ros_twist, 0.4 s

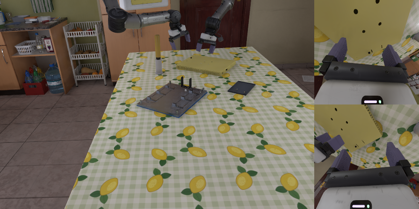R 349 125 167, -4 29 -96, 12 -95 -29, 94. L 328 303 92, 3 -29 -96, 12 -95 29, 94. Base. Camera 1790 -474 571, -85 25 -47, 31 95 -6

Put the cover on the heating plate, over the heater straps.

right_twist: {linear: {x: 0.000, y: 0.000, z: 0.000}, angular: {x: 0.00, y: 0.00, z: 0.00}}
right_gripper: {position: 0.094}
left_twist: {linear: {x: -0.001, y: -0.001, z: 0.001}, angular: {x: 0.00, y: 0.00, z: 0.00}}
left_gripper: {position: 0.094}
cmd_vel: {linear: {x: 0.134, y: -0.047}, angular: {z: 0.384}}
